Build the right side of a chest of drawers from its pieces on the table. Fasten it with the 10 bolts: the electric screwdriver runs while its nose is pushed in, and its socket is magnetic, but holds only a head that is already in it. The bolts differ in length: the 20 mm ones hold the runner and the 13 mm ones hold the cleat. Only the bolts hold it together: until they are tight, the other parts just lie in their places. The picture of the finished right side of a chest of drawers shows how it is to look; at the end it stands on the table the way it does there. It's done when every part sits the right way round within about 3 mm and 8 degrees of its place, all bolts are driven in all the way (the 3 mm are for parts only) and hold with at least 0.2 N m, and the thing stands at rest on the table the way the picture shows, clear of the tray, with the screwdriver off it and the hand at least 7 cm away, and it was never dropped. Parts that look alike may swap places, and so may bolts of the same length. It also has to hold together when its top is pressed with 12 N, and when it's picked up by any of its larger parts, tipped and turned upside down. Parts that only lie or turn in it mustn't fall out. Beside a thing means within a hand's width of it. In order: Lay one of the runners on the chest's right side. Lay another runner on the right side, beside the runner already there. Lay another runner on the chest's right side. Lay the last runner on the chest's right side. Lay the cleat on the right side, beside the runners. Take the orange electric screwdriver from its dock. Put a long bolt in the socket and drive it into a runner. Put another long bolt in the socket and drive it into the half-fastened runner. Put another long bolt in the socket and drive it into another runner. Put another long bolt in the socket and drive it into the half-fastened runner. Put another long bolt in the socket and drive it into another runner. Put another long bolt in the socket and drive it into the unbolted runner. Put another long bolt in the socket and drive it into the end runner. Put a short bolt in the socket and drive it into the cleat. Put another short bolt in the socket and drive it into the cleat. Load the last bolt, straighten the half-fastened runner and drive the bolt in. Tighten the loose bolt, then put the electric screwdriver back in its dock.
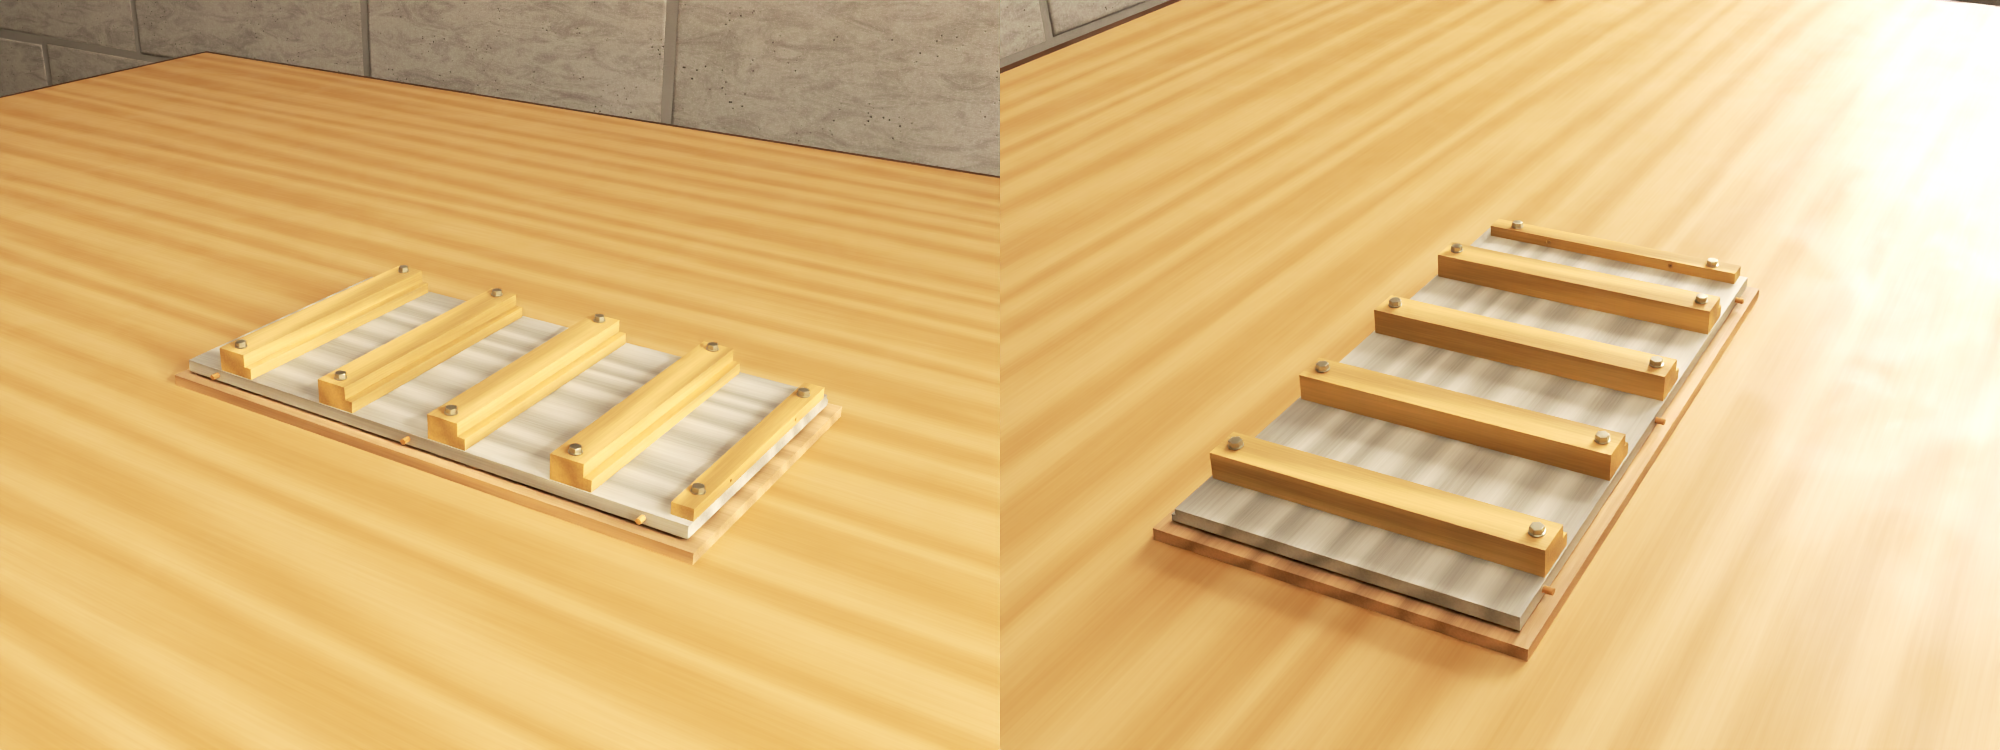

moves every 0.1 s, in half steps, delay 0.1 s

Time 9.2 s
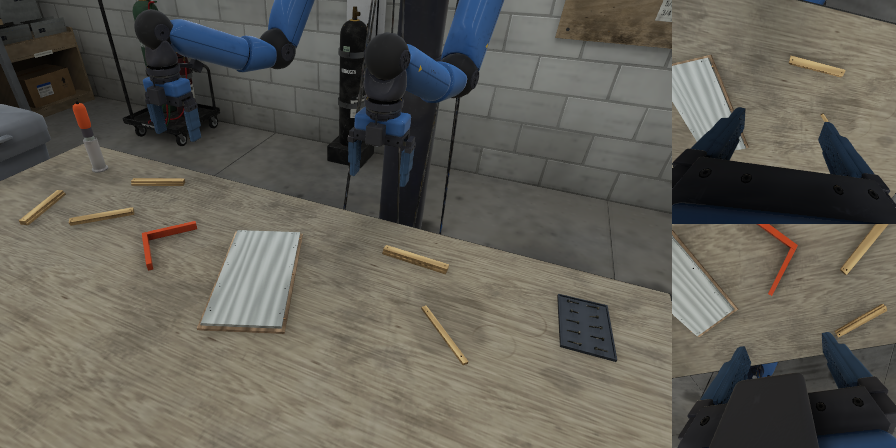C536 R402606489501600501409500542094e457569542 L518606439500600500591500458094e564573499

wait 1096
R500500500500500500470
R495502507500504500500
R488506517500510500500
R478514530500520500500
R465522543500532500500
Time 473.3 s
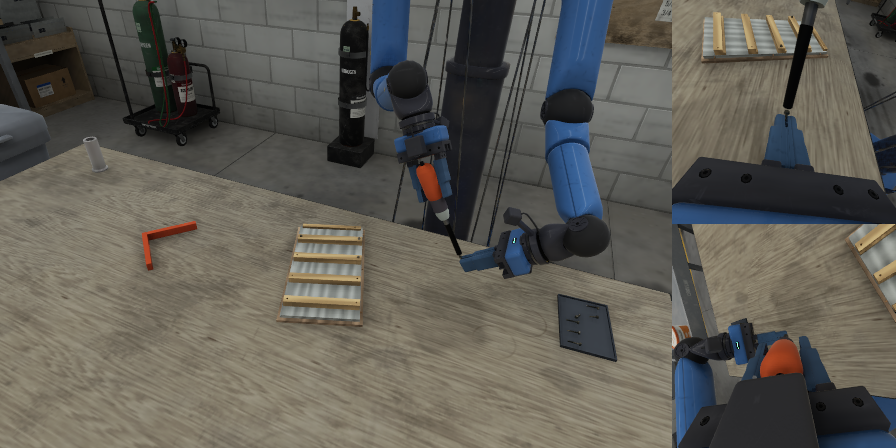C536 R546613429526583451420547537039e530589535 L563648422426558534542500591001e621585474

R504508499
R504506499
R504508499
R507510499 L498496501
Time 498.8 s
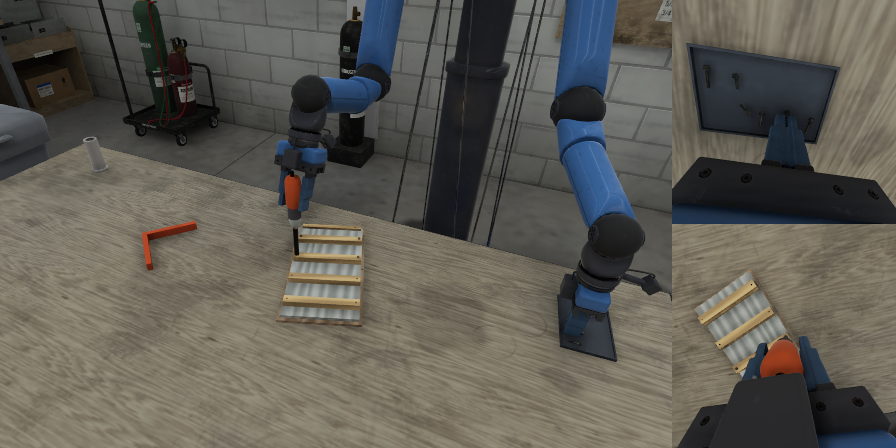C536 R473626442482594469411498545039e518587530 L612665392500600500461500408001e622581466

R500502500
hold
hold
hold
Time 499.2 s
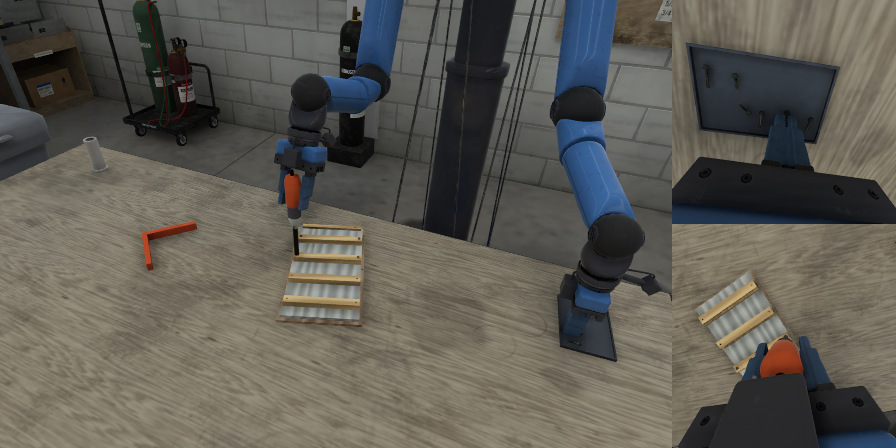C536 R473625442482594470411498545039e518587530 L612665392501600500461500408001e622581467

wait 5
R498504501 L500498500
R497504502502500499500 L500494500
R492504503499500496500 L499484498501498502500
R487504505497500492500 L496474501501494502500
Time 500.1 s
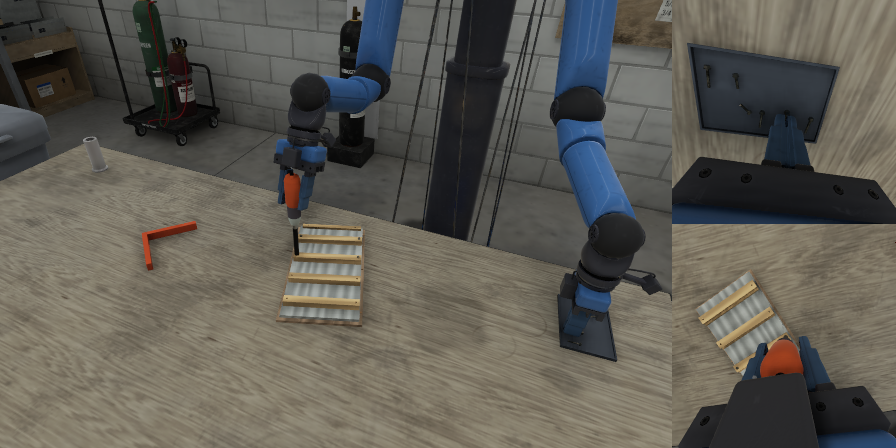C536 R473625442483594470411498545039e518587530 L612665392500600500461500408001e622581467

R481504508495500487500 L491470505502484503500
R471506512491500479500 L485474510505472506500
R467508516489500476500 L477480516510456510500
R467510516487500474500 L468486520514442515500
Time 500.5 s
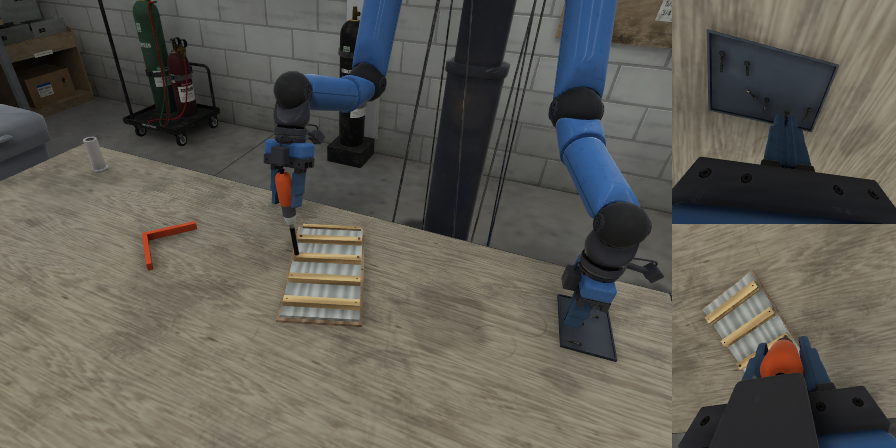C536 R469626443495594465411512544039e515587530 L610659393497600502473501404002e622582469

R467510516487502474500 L463492521517436515500
R468512515489502476500 L462496522518434514500
R471510512490500477500 L461494525520434512500
R477504510492500483500 L463494524523434513500
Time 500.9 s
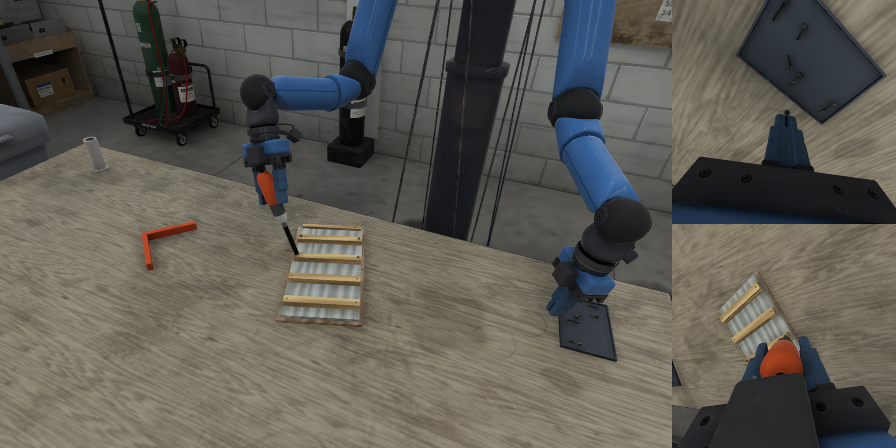C536 R462627447515588455416535542039e508586531 L602657397484598509520512403001e622583469

R485494507495500491500 L463494524524434511500
R495482504498500497500 L463492524527434509500
R513474500499500498500 L463492524530436509500
R533470497499500498500 L463492524532438508500
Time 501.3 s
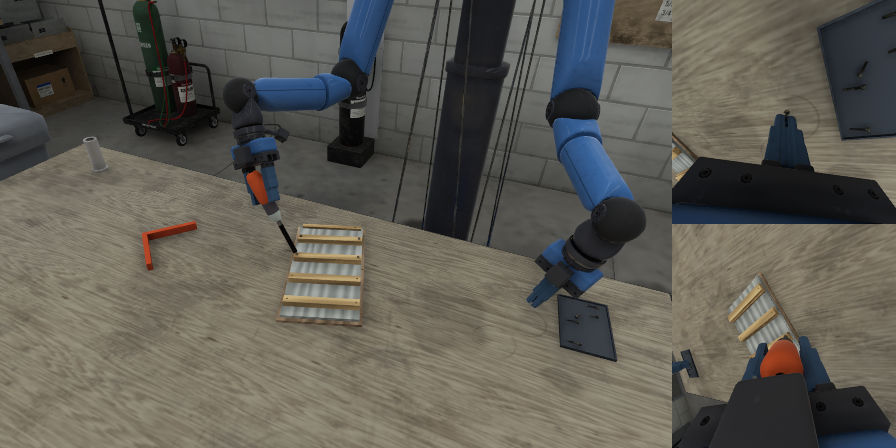C536 R458627448523585452420544540039e504584530 L594655403470594515563531429001e622584471

R557468491499500498500 L463492524533438507500
R580470486 L463490521538438506500
R593474483499498498500 L464490523539440505500
R598478479 L464492523541442504500
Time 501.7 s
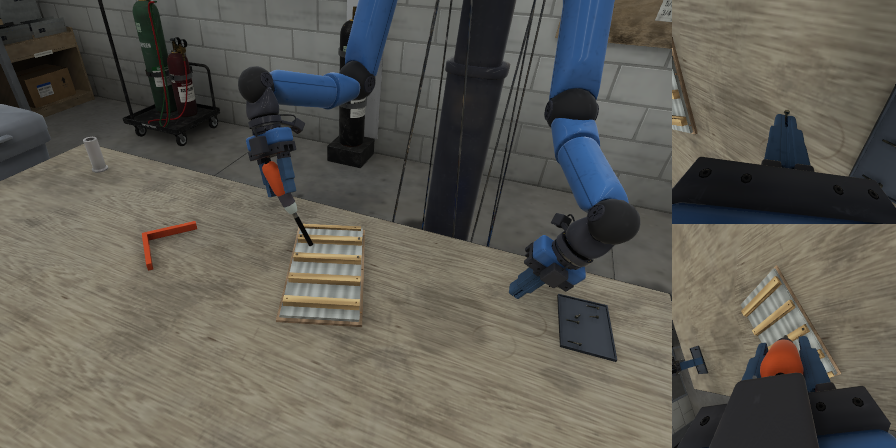C536 R470621446523584452420545540039e510587532 L585653408457588522584548476001e622584472

R597478478 L463492524544444504500
R597476478498498497500 L464492523545446503500
R599476481 L464492523546446500500
R598476482 L462490522548448500500
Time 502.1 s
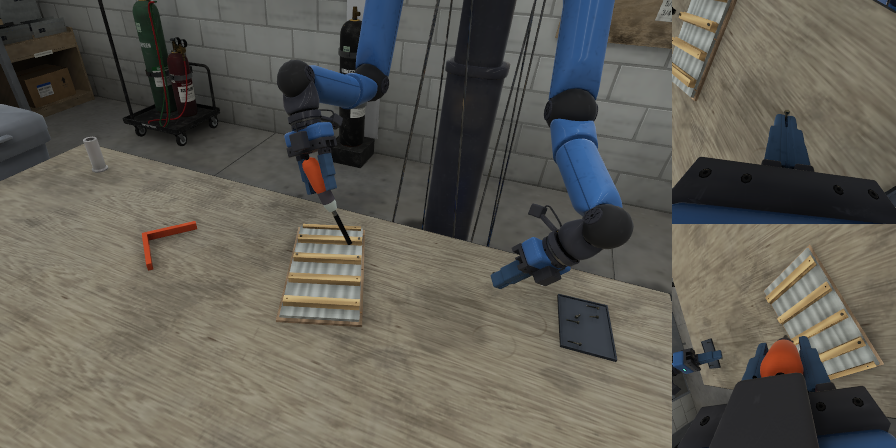C536 R492616441524584451420546539039e519589536 L577652413444578528583548530001e622584473

R598474482 L463490524551450501500
R599472481498498497500 L464490523554452498500
R599472481 L469490522552456498500
R599474481 L471490518544462498500
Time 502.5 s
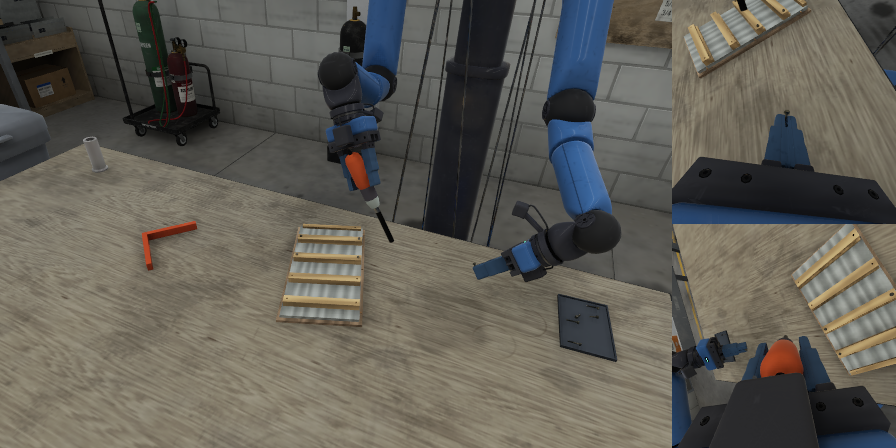C536 R514611437525583451420546538039e524589537 L569650418434567532562526574001e621584473

R595480482499498498500 L477494516536472497500
R585488482 L485494510524482499500
R569498484 L492496503513490500500
R551506488498500497500
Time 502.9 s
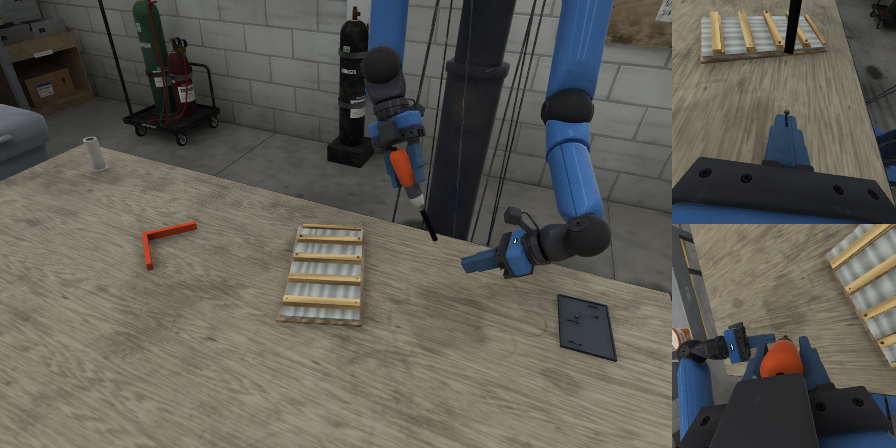C536 R534607432525583450420547537039e528589535 L564648421427559534544502590001e621585474

R532510493 L500498500
R516510498 L501498502500500500500
R506506501
R501502502
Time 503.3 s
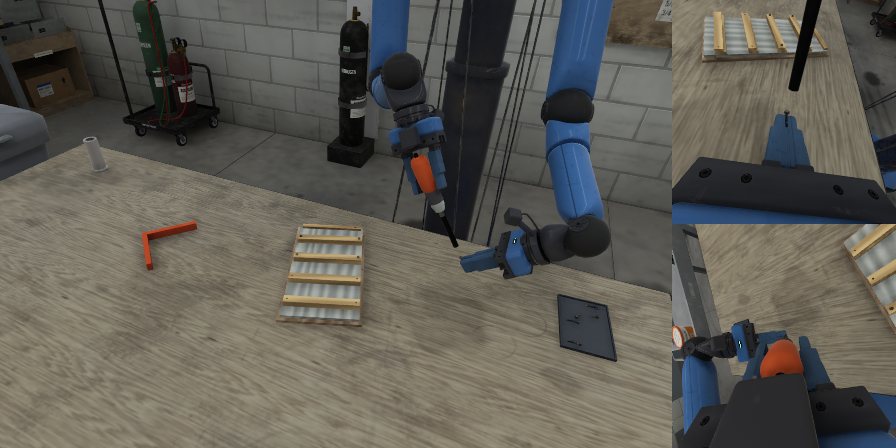C536 R543609430526582450421548537039e529589535 L563648421427559534542500591001e621585474

hold
hold
hold
hold
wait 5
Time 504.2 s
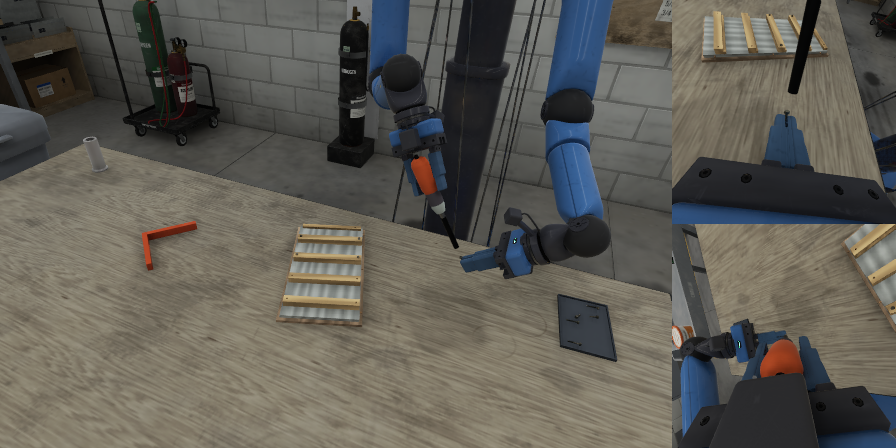C536 R543610430526582450421548537039e529589535 L564648421427559534542500591001e621585474

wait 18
R500500500
R503504498
R506510498
R508516497
R508516497
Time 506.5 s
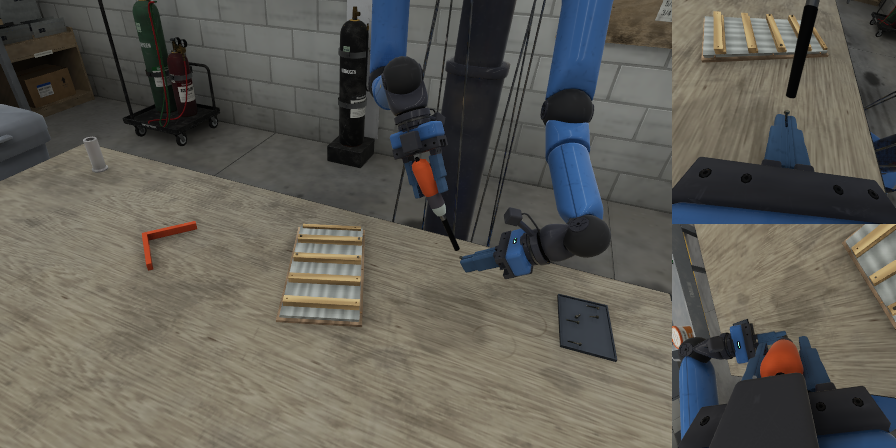C536 R543611430526582450421548537039e529589535 L564648421427559534542500591001e621585474

R506512498
R504510499 L500498500
R506508501
R506504501
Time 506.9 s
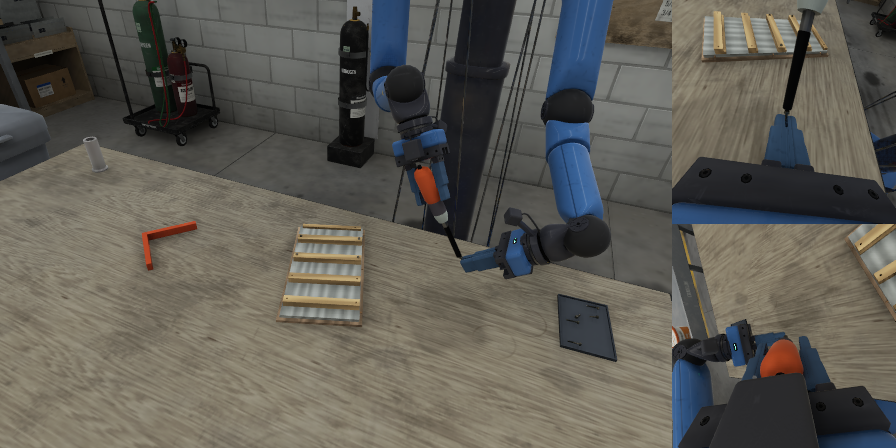C536 R545615429526582450421548537039e529589536 L564648421427559534542500591001e621585474

R506506498
R506510498
R506510498
R506510501
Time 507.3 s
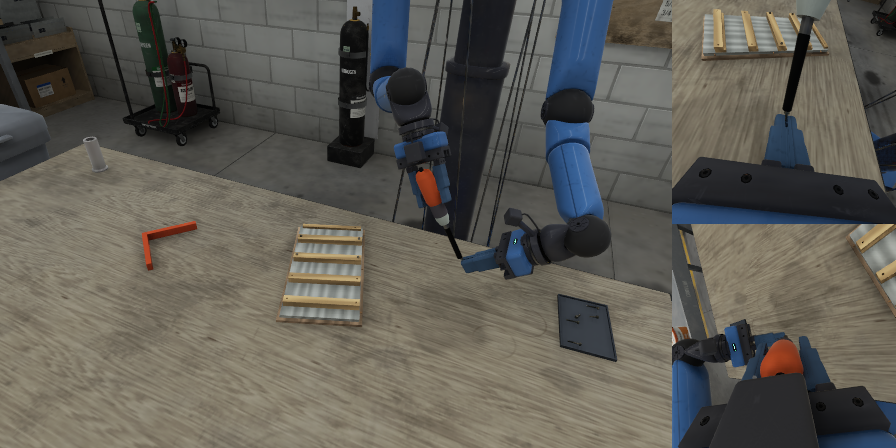C536 R545616429526582450420548537039e530589536 L564649421427559534542500591001e621585474

R506510501
R506510501
hold
R503506500
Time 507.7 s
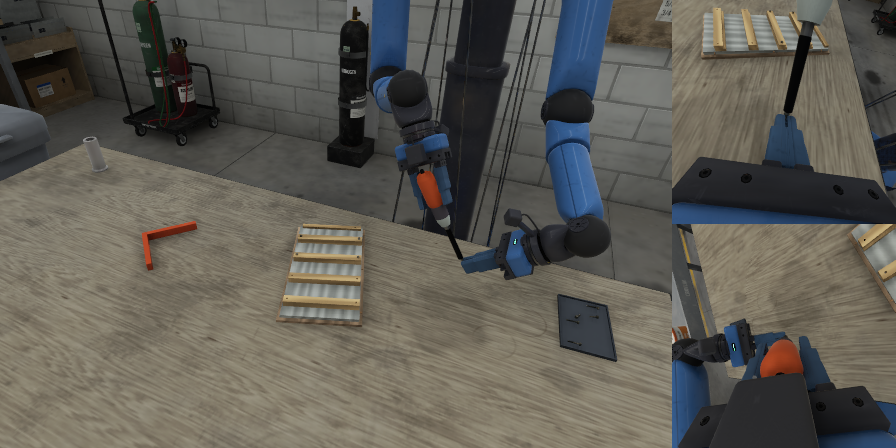C536 R546616429527582449421549537039e530589536 L564649421427560534542500591001e621585474

hold
R500502500
R498500501
R498498501
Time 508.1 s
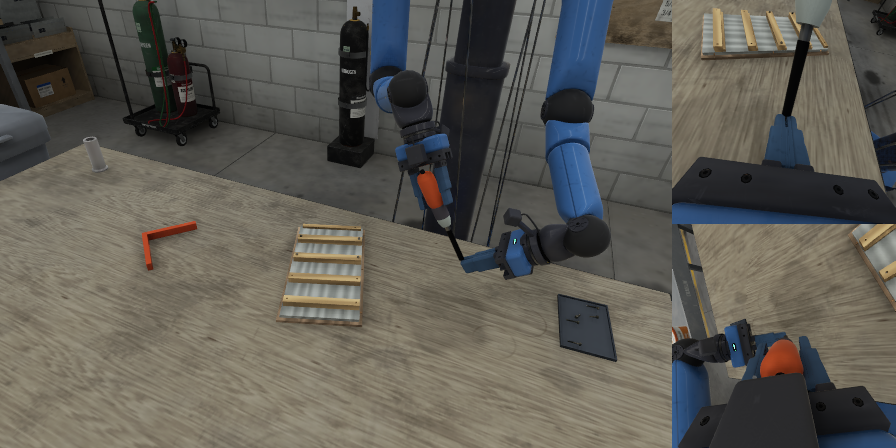C536 R546616429527582449421549537039e530589536 L564649421427559534542500591001e621585474

R498498501
hold
R500500503
hold
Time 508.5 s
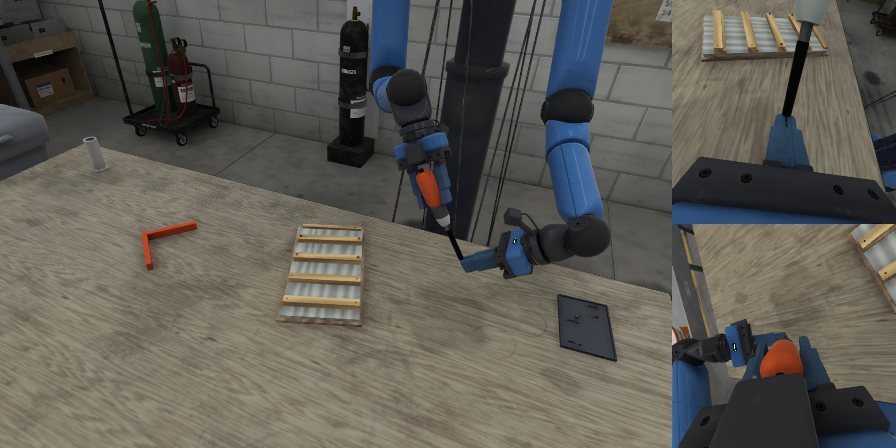C536 R546616429527582449421549537039e530589536 L564648421427559534542500591000e621585474

hold
hold
hold
hold
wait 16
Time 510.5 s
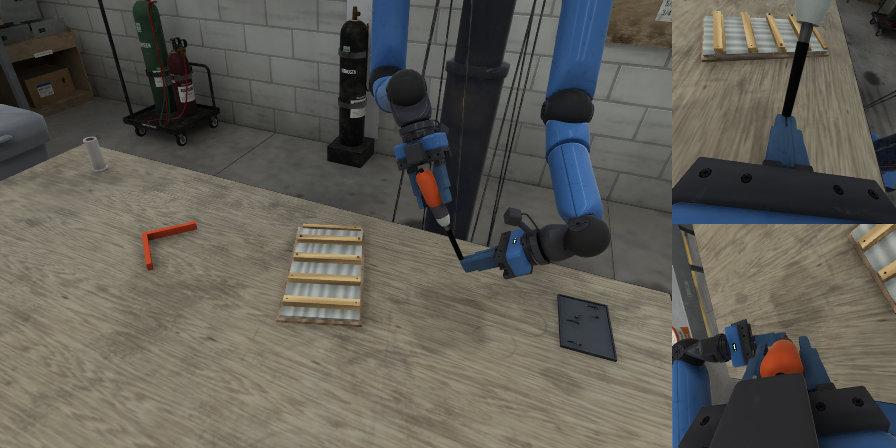C536 R546616429527582449421549537039e530589536 L564648421427559534542500591000e621585474

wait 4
L500498500500500500514
L498498501500500500512
hold
hold
hold
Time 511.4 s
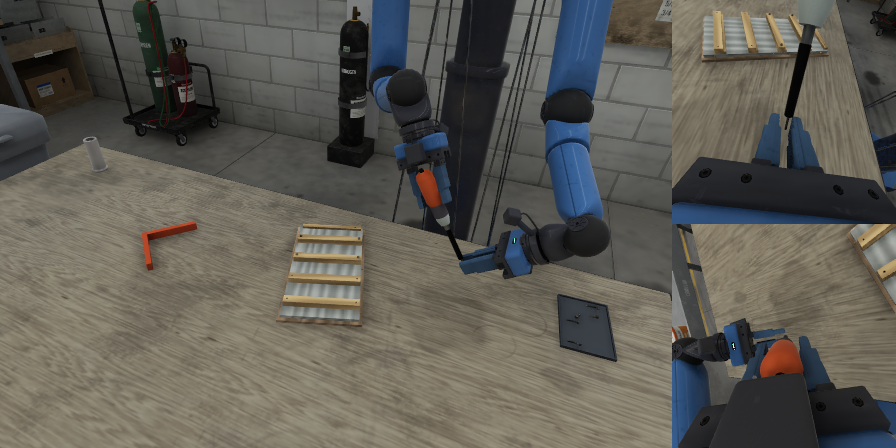C536 R546616429527582450421548537039e530589536 L563648421427559534543500591014e621585474

R500496500 L503500500
R498494501 L504500499
R494490502 L510498497
R490486500500498503500 L518494494497502500500
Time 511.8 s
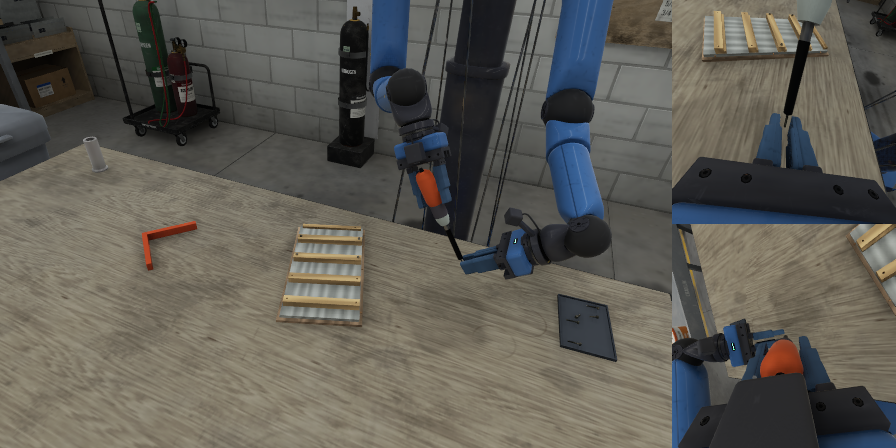C536 R545616429526582450421548537039e530589536 L564648421427559534542500591012e621585474

R476486499501496507500 L524494491488510501500
R456486496503494513500 L531498491478518502500
R436490489504490525500 L537502492467528503500
R416494484506484533500 L541506494457538503500
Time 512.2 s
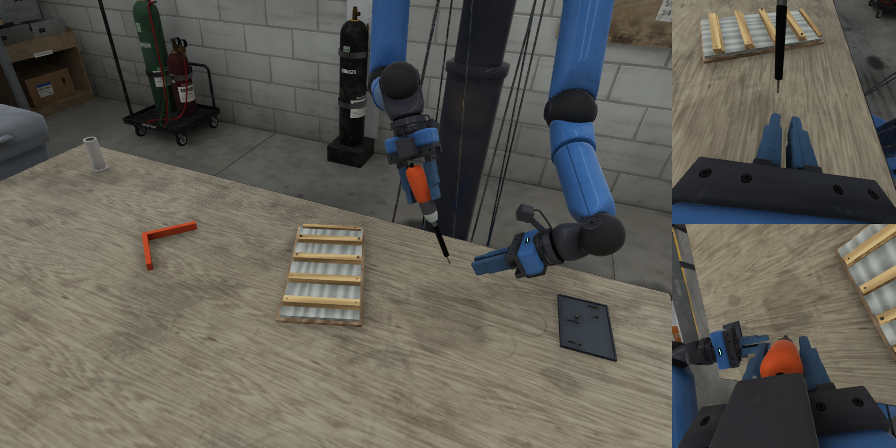C536 R538613428522585452415541534039e529589534 L570647419430562534551511585012e622584473

R404500481510482538500 L544508491451546503500
R398504481512480541500 L545510493450550501500
R408508483511482537500 L544510491451550503500
R425510488509486528500 L545508493453554501500
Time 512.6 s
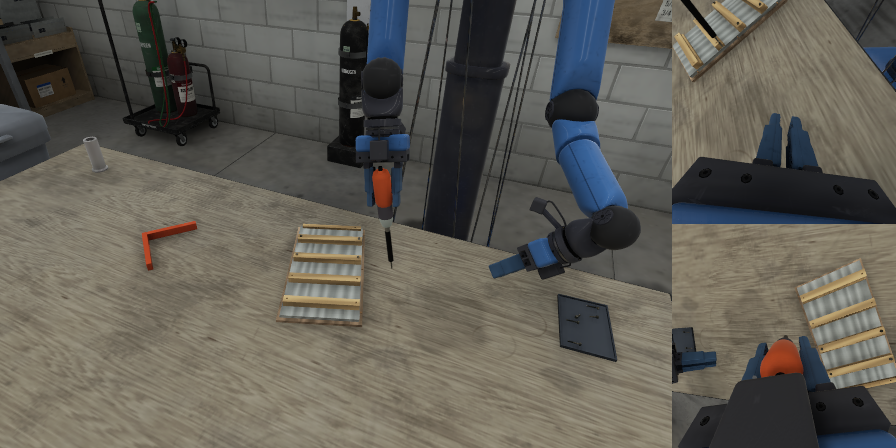C536 R517614424502592461403512523039e526586524 L580649417440573532576539552012e624585474

R450510491508490519500 L547508491454556500500
R473508495504494512500 L548508493457556500500
R489508499 L546506494460558501500
R497506500500498503500 L546506494462562500500
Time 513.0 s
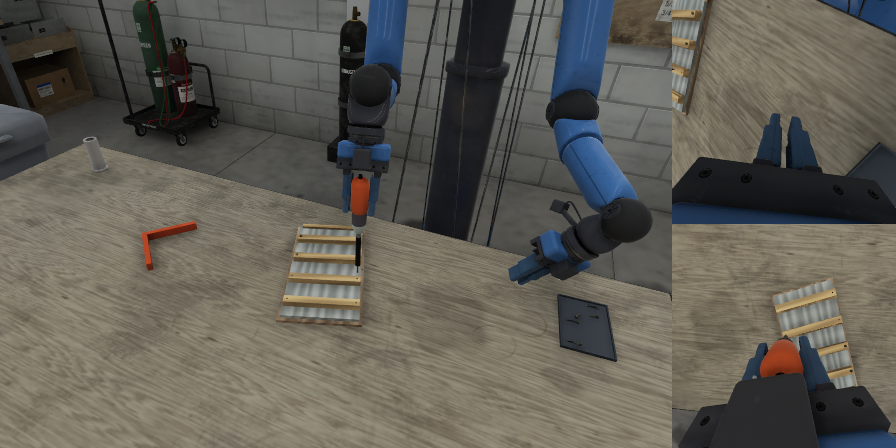C536 R507617422493594466401498516039e524584519 L590651415452583529587550501012e625585476

L547506491465562497500
L545508493468562497500
L545508493468564497500
L546508494470566498500
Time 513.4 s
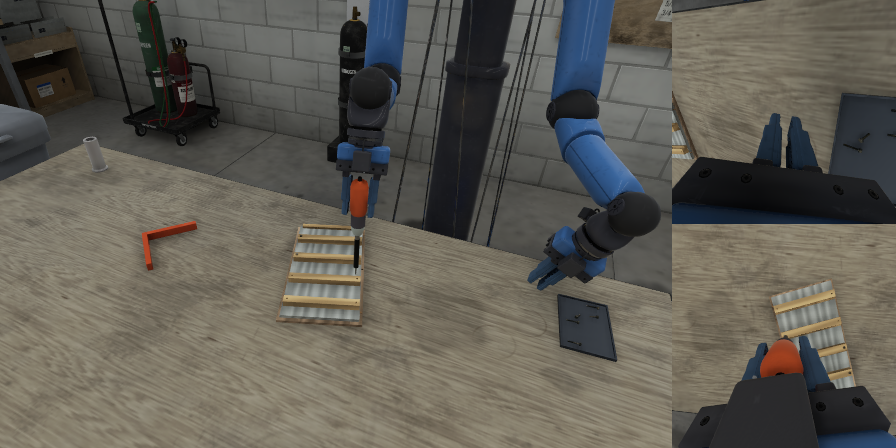C536 R507617422492594466401497516039e524584519 L600653413466591525574542448012e625586477

L546508494473566495500
L547506491475568494500
L547506491479568493500
L548506493482568494500
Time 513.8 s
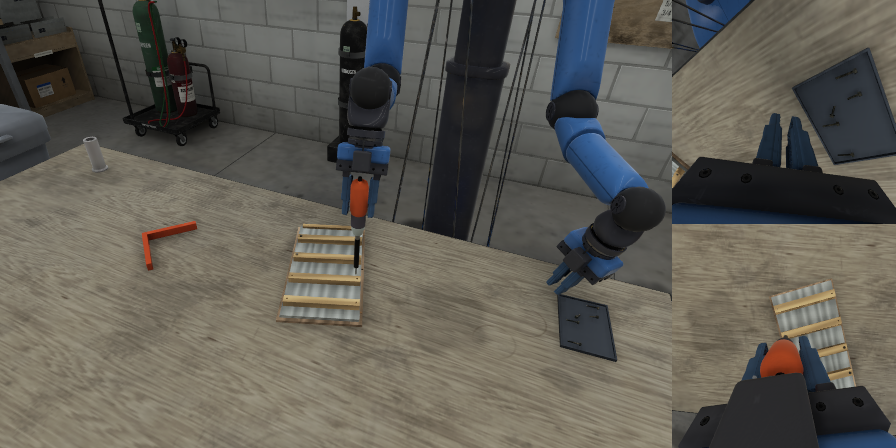C536 R507617422492594466401498516039e524584519 L611654411481596521538527411012e626586478

L547506491484570492500
L547506489485570491500
L544504491488564491500
L538504493491556492500
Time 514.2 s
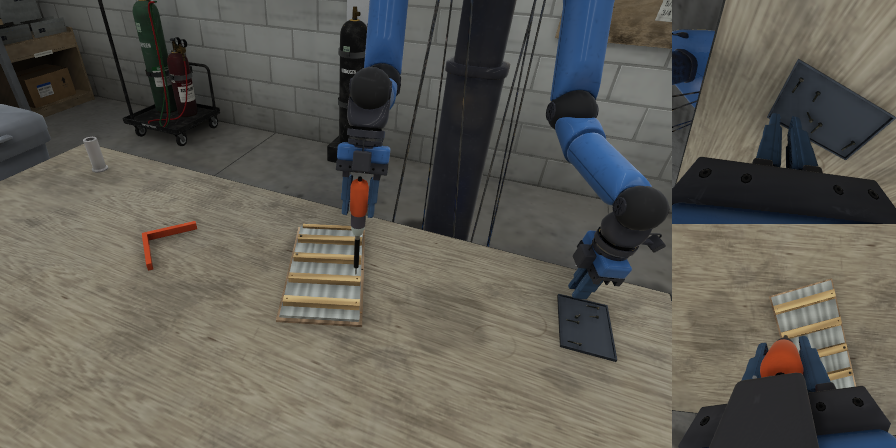C536 R507618422492594466401498516039e524584519 L621656409496599516488515402012e626587479

L529502495495544494500
L520502497496530495500
L510502497498516497500
L503500500
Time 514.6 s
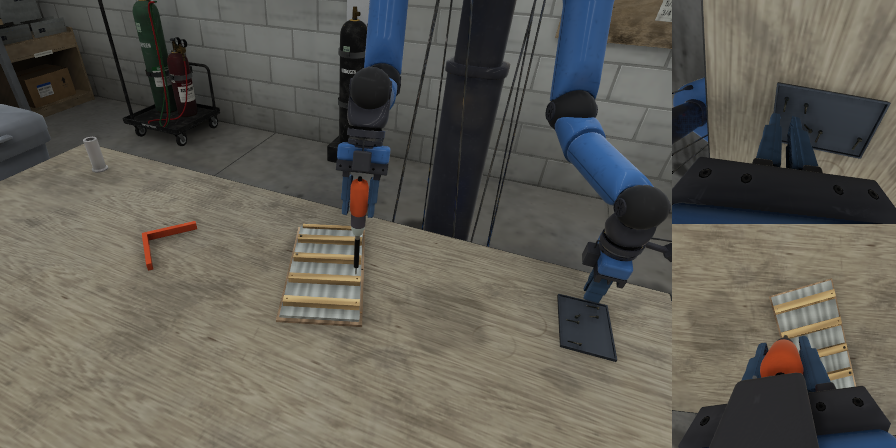C536 R507617422492594466401498516039e524584519 L627657408504599512460513409012e627587480

hold
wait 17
R501500502
R503504500
R502506499
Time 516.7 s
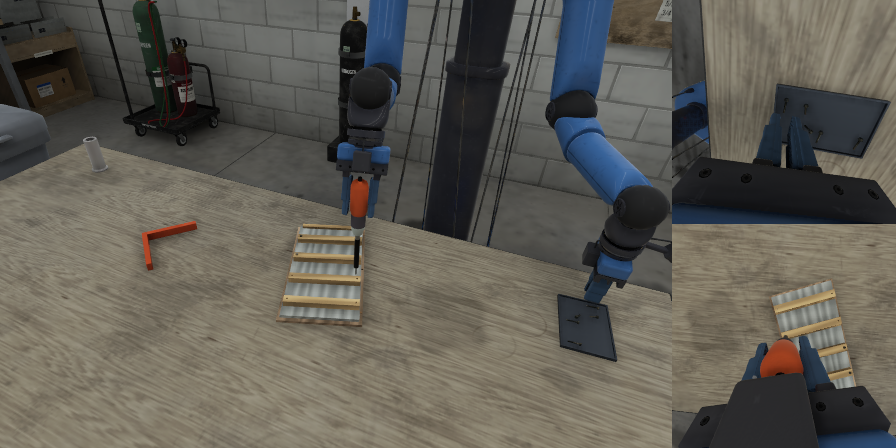C536 R507618422492594466401498516039e524584519 L627657408505599512459513409012e627587480

R502506499
R502506499
R503506500
R504506499
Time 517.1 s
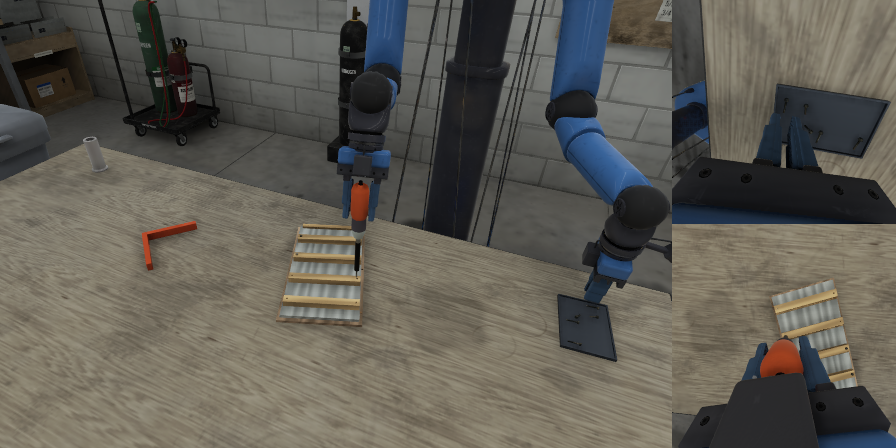C536 R507620422492594466401497516039e524584519 L627657408505599512459513409012e627587480

R504506499
R502506499
R502506499
R502506499
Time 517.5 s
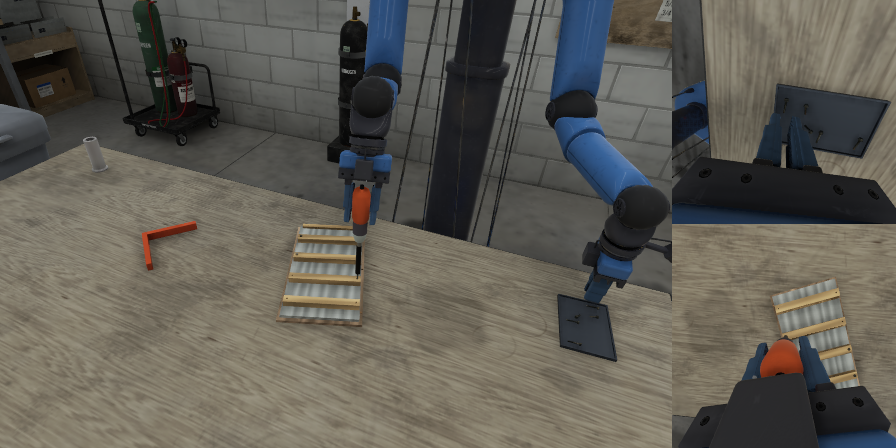C536 R508622421492594466401497516039e524584519 L627657408505599512459513409012e627587480

R503506498
R503506498
R504506499
R504506499
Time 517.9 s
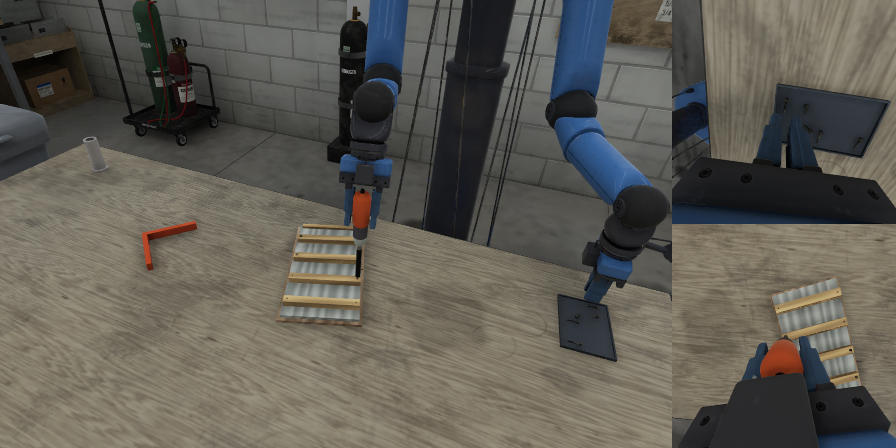C536 R508624421491594466401497516039e525584519 L627657408505599512459513409012e627587480

R503506498
R503506498
hold
hold
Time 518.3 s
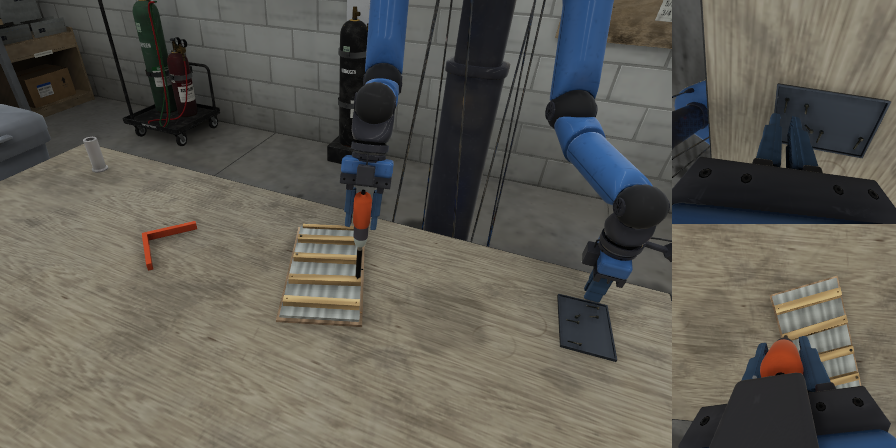C536 R508624421491594466401496516039e525584519 L627657408505599512459513409012e627587480

hold
hold
hold
R502506499
hold
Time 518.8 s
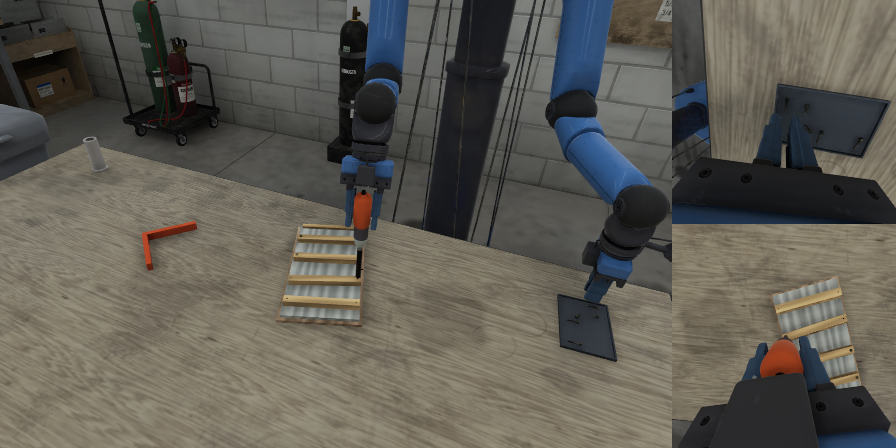C536 R508624421491594466401496516039e525584519 L627657408505599512459513409012e627587480

hold
hold
hold
hold
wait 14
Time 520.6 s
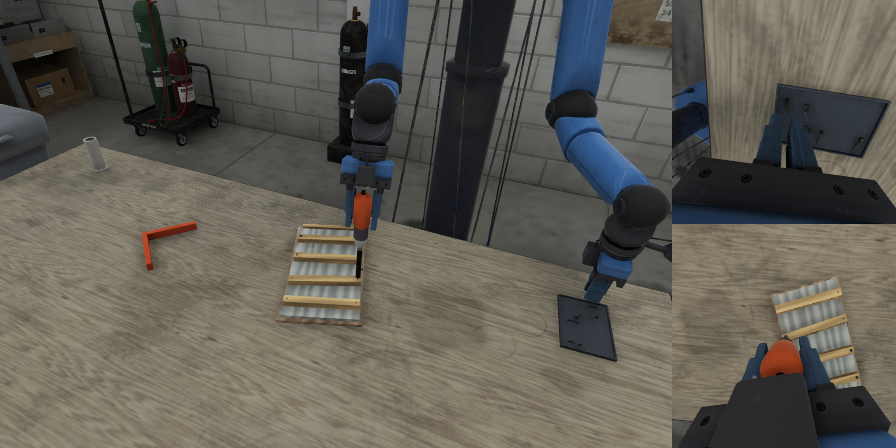C536 R508624421491594466401496516039e525584519 L627657408505599512459513409012e627587480

hold
hold
hold
hold
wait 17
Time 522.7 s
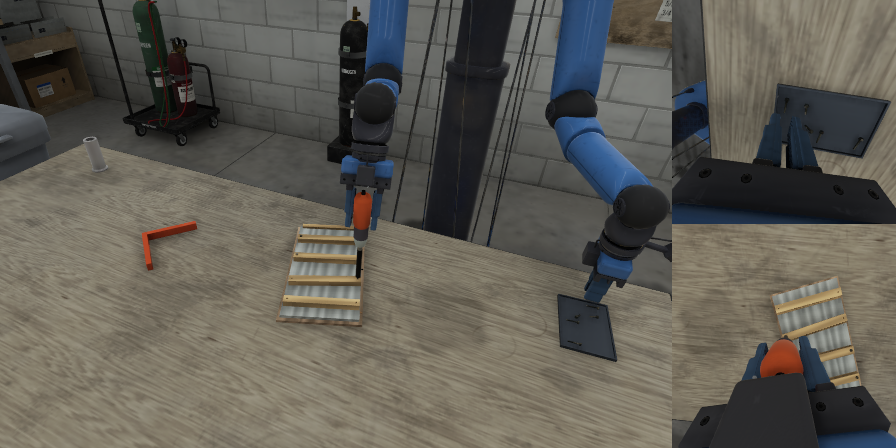C536 R508624421491594466401496516039e525584519 L627657408505599512459513409012e627587480

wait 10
R500508500 L503506500
R498510501 L507512499
R497514502 L510520497
R498514504 L510526497500502500500
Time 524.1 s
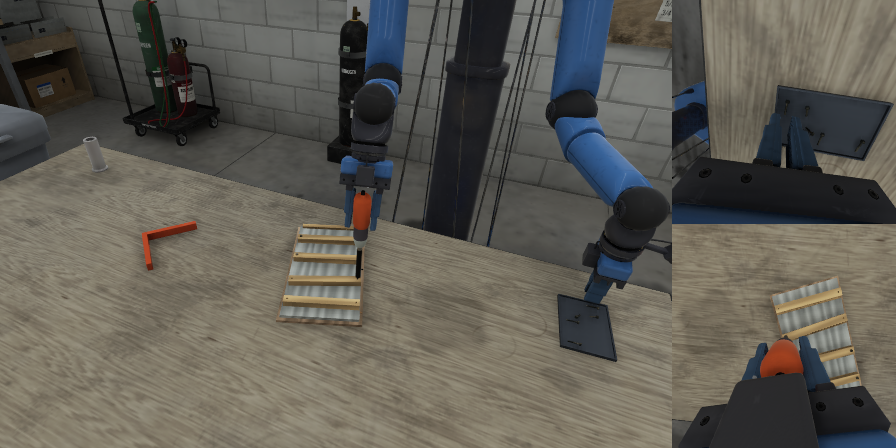C536 R508624421491594466401497516039e525584519 L628658409505599512459513410012e627587480

R498514504 L509524498
L504518499
L502512499
L499510498
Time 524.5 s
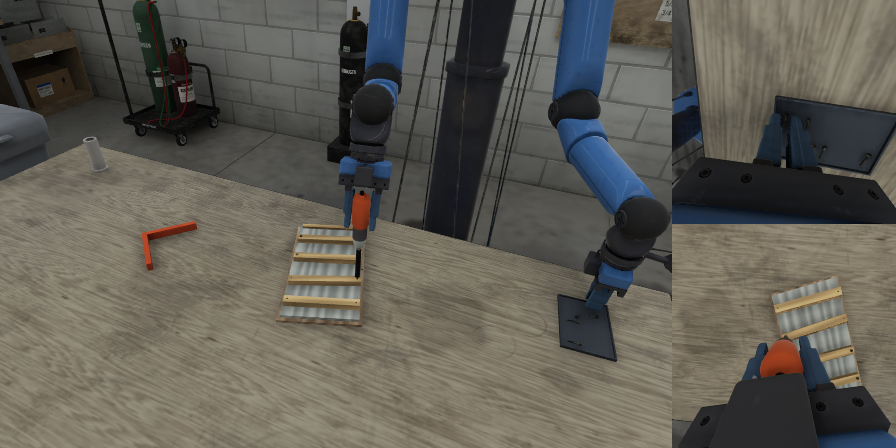C536 R508625422492593466401497516039e525584520 L630663408505599512459513410012e627586479

L499506498
R499512498
L499502498
hold
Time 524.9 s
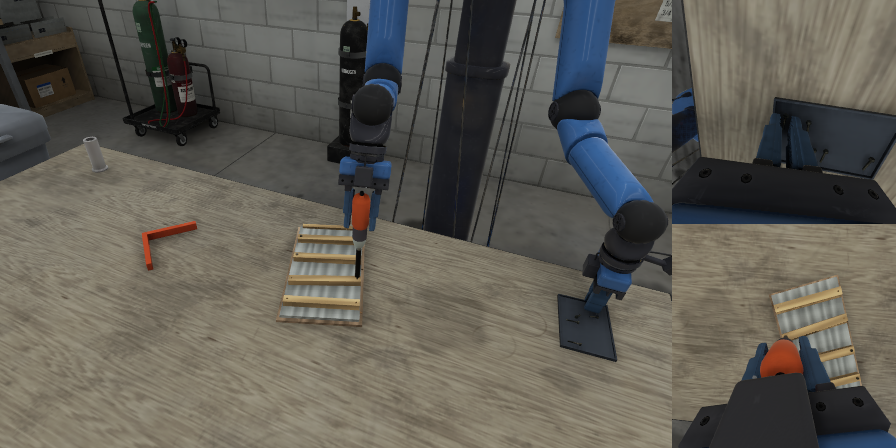C536 R508625421492594466401497516039e524584519 L630664408505599512459513410012e627586478

R500512500
L500500500500500500495
R500514500
hold
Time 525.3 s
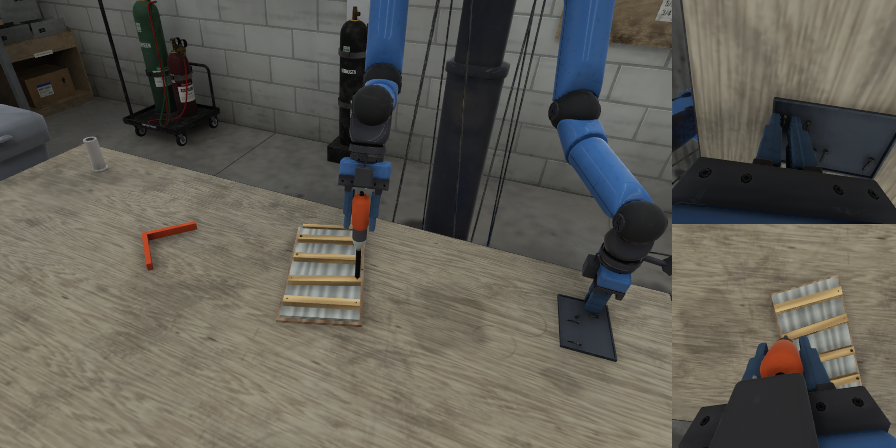C536 R508625421492594466401497516039e524584519 L630664408505599512459513410012e627586478

hold
hold
L499504498
hold
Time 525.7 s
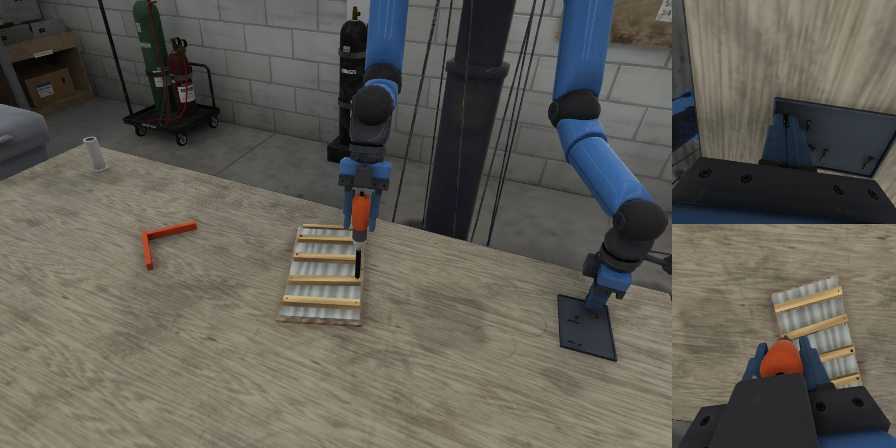C536 R508625422492594466401497516039e524584520 L630664408505599511459512410005e627586478

hold
hold
hold
hold
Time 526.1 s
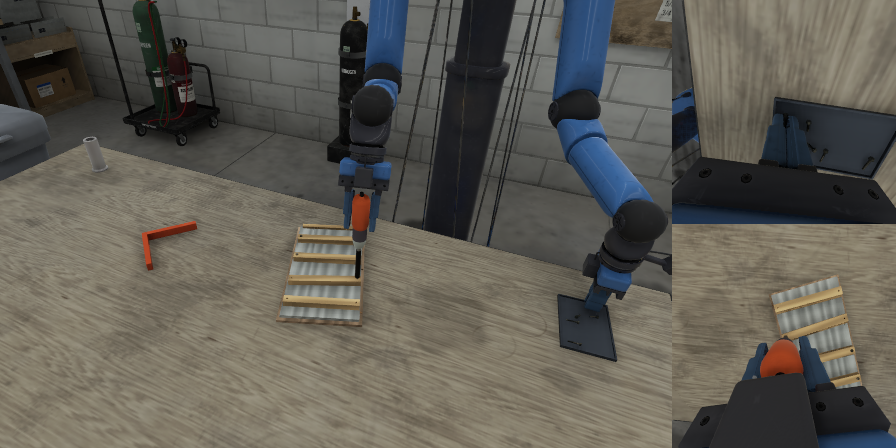C536 R508625421492594466401497516039e524584520 L630664408505599512459513410005e627586478

hold
R500512500
hold
L499502498
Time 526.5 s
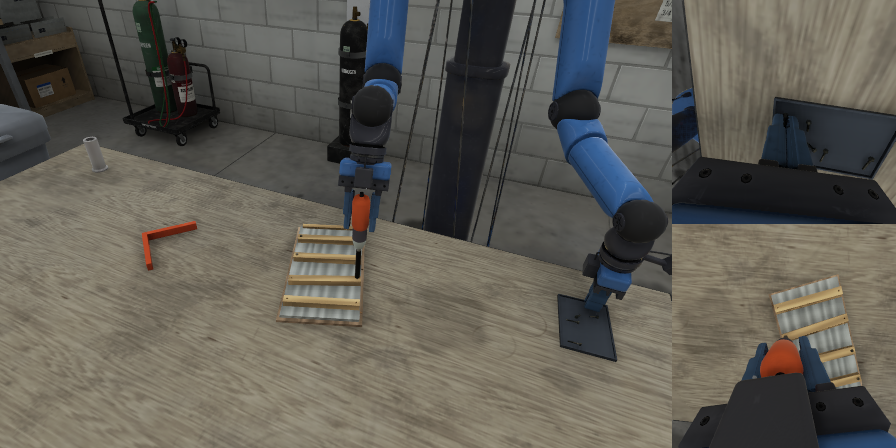C536 R508625422492594466401497516039e524584520 L630664408505599512459513410005e627586478

L498502494
L497502492
L497504492
L498504494500500500505
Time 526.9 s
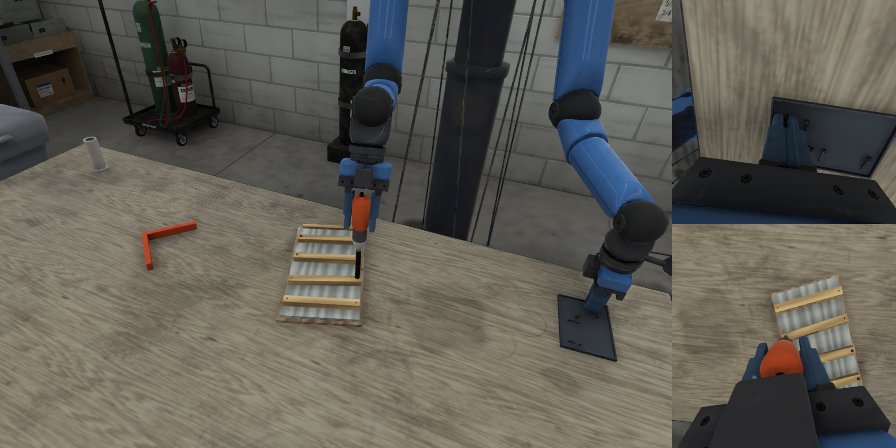C536 R508626422492594466401497516039e524585520 L630664407505599512459513410005e627586478

R500512500
L499504498
hold
hold
